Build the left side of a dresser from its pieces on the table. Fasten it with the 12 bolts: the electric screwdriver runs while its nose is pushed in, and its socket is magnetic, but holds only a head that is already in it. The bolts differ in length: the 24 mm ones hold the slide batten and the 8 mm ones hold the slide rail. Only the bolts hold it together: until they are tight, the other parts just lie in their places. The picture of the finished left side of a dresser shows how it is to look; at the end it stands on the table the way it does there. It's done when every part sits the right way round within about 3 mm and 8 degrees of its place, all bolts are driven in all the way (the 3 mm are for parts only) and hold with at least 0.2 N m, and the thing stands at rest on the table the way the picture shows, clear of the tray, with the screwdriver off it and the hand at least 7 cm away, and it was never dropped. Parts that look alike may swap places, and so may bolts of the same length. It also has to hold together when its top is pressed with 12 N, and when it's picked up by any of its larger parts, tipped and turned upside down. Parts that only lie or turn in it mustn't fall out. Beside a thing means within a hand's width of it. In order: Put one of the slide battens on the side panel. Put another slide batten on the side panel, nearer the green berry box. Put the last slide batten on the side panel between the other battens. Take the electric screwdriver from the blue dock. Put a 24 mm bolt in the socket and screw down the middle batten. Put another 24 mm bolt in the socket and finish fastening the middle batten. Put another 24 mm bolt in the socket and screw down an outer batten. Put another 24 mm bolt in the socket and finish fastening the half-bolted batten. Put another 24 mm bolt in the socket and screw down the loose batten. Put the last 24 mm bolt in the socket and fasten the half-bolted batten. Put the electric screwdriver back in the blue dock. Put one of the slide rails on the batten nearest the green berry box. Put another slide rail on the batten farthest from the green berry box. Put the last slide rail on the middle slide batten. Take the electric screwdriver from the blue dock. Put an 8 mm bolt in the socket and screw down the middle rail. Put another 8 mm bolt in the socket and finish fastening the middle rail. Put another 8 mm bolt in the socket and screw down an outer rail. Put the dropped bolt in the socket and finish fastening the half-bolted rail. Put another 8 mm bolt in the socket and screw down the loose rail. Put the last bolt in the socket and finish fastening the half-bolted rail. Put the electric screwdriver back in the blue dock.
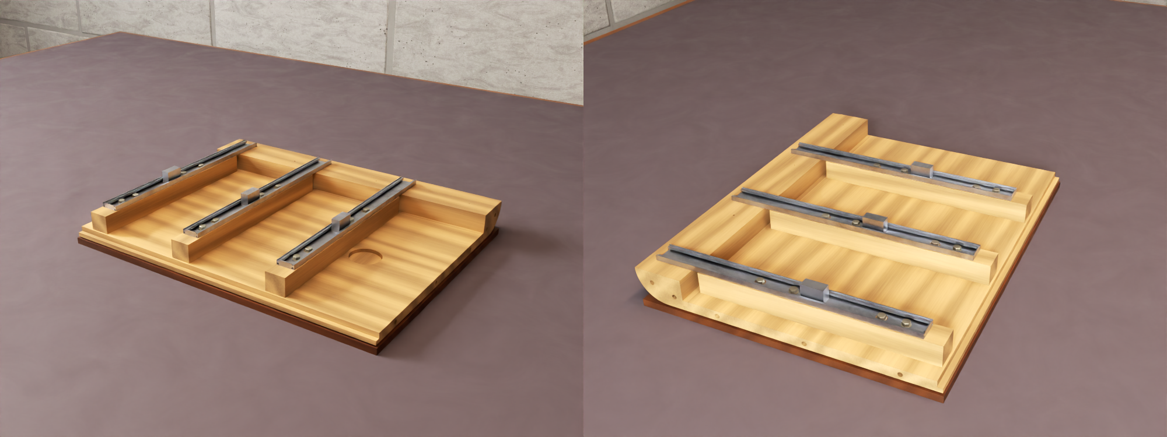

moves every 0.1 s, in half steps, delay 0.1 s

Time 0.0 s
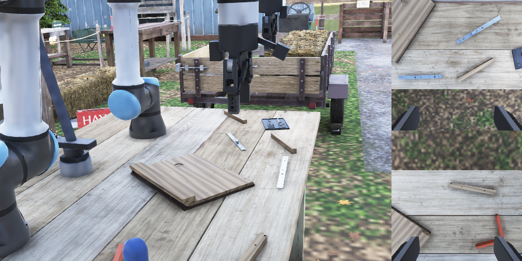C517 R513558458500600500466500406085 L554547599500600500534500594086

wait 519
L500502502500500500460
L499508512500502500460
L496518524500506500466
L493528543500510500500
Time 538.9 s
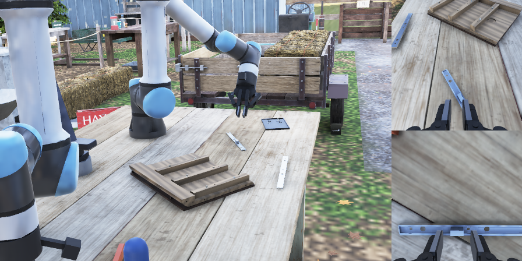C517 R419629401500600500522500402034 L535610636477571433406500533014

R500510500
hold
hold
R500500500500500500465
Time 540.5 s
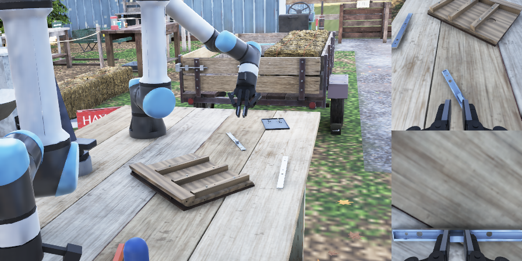C517 R419630401500600500522500402017 L535610636477571433406500533014

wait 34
R500498500 L500500500500502500520
R500492498 L498500500500506494500
R502482498500502500500 L498500500499512488500
R507468508500504500500 L498500498498522478500
R515456519500506500500 L498498496498532470500
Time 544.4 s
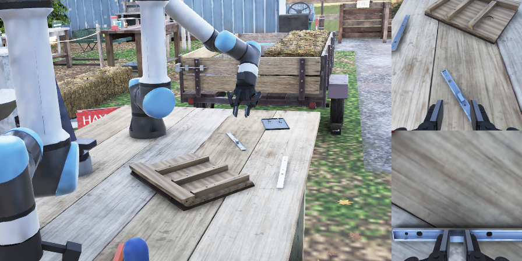C517 R419628401500600500521500402017 L534610636476571434408504538034

R527450538500510500500 L498498494497542462500
R538452555502514500500 L498498494499548458500
R551458571502520500500 L498498494499550456500
R560466580502522500500 L498496494497550458500
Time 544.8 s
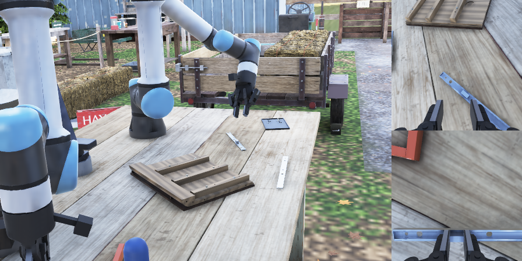C517 R426617410500600499512499401017 L534609635478577440431531566034

R564470584502524500500 L498498496499552460500
R564476586502524498500 L498500496499552460500
R562482588502524498500 L498498494499552462500
R562486590502526498500 L496498494499554462500
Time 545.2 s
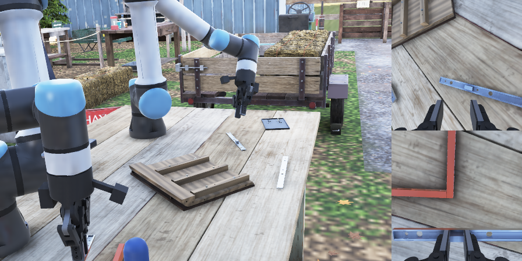C517 R439611429499600499494499400017 L533609634480583447474548584034

R566488590502526498500 L498500494499554464500
R566490590502524498500 L498502494502554466500
R565492592504524500500 L498502494502556466500
R562492590504526498500 L498504496502556468500
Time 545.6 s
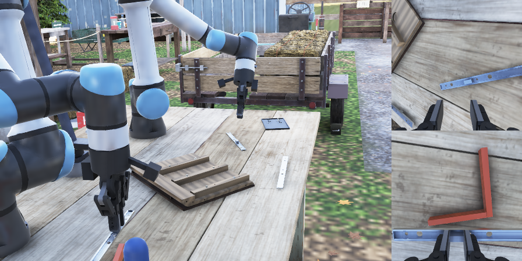C517 R452609445499600499477498403017 L533609633483587454517549585034

R563494592502526498500 L496504496502558468500
R563496592502526498500 L496504494502560470500
R563496592502526498500 L498506494502560472500
R562498590502526498500 L498508494502560474500
